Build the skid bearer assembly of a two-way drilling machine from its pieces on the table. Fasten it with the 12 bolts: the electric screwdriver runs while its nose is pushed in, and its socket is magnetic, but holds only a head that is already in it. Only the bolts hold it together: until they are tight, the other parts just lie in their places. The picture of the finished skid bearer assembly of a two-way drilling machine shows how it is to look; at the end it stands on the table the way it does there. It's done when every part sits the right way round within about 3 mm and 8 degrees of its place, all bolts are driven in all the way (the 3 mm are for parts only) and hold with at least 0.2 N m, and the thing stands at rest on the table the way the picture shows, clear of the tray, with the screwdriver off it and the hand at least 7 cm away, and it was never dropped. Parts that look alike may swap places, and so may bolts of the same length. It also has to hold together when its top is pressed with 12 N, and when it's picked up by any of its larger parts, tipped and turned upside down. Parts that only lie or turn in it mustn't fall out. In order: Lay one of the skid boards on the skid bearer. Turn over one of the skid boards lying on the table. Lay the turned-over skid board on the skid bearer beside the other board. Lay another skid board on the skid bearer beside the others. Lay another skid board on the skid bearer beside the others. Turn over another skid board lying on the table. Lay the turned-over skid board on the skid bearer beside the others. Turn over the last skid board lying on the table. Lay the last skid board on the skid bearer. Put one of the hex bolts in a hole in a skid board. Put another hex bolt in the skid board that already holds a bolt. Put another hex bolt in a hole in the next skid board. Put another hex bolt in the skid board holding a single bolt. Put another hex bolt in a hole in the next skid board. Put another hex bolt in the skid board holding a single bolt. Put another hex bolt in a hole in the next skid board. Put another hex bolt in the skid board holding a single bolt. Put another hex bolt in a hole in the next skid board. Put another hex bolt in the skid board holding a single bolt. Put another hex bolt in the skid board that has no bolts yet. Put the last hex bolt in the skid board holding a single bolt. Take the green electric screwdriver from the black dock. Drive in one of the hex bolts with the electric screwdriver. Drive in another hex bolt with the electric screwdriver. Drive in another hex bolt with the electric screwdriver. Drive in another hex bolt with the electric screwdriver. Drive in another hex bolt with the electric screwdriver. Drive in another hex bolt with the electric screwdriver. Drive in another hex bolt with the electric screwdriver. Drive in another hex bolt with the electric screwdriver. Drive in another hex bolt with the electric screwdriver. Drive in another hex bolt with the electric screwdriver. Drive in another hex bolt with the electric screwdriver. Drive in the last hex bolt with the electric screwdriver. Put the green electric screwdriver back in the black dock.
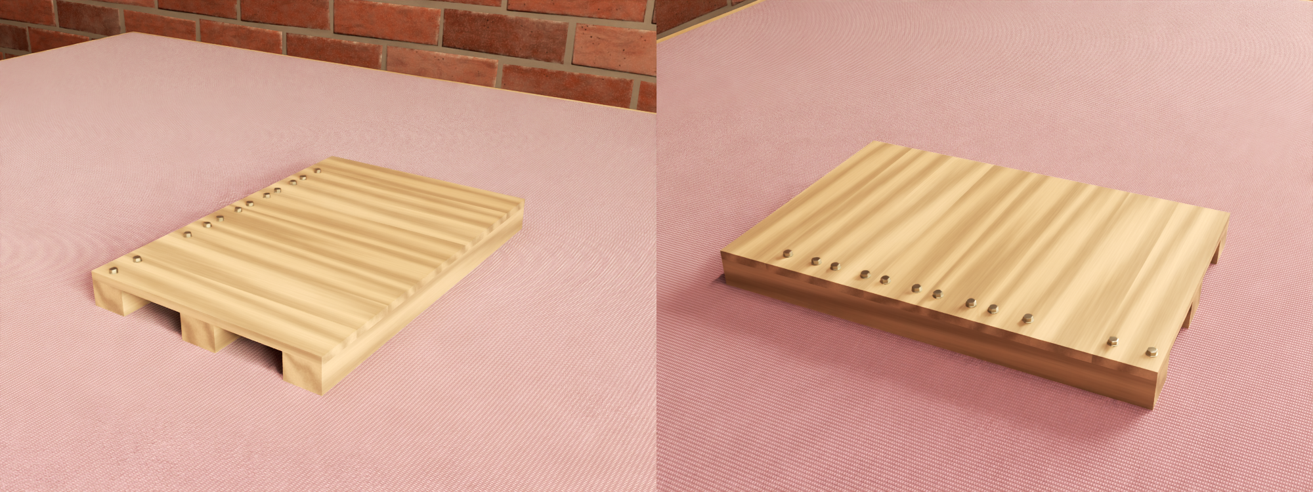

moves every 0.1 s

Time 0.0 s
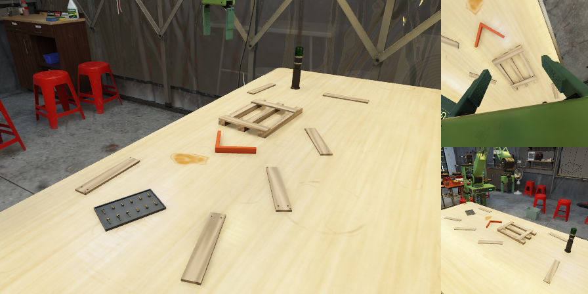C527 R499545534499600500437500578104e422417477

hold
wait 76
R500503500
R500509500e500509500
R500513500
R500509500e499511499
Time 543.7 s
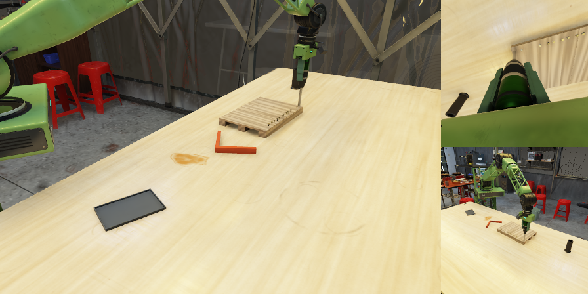C527 R584595578499600499440499420038e495478526

hold
hold
hold
hold
hold
hold
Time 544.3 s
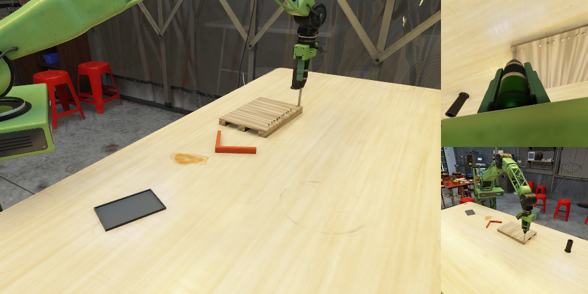C527 R584595578499600500440499420038e495478526

hold
hold
hold
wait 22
R500494500
R499471499
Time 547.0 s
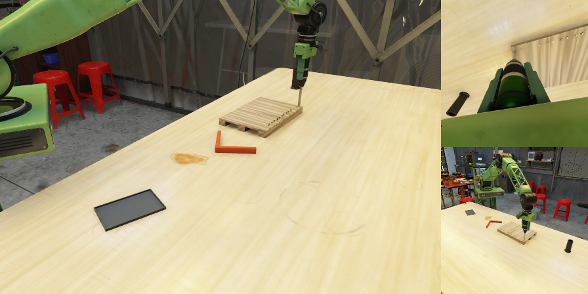C527 R584593578499600499440499420038e494478526

R496465495
R492481488
R492507486
R495515491
R498510497
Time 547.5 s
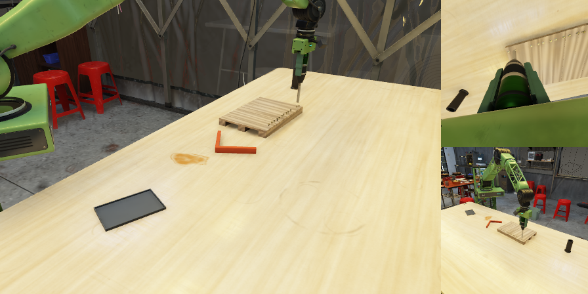C527 R581590573499600500440499420038e492470522

hold
R500501500
hold
hold
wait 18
R498501500
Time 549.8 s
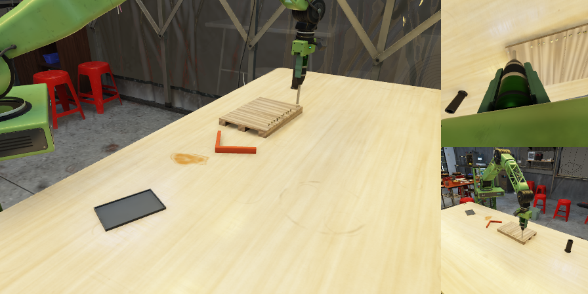C527 R580591573499600500440499420038e492471523

R497503499
R498505499
R499505500
R499505500
R499505500
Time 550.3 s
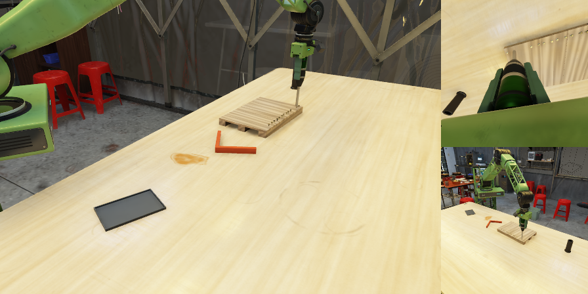C527 R580593573499600500440500420038e492471523

hold
R500503500
hold
R499504499
hold
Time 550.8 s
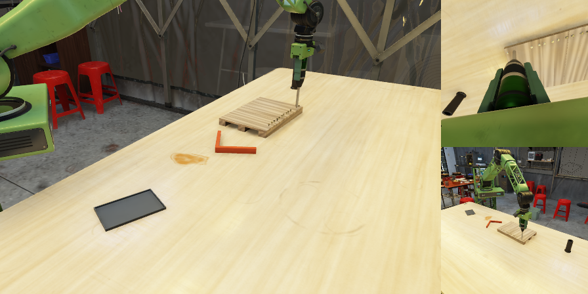C527 R580593573500600500440500420038e492471523

R499503500
R499503500
R499504500
hold
R499504500
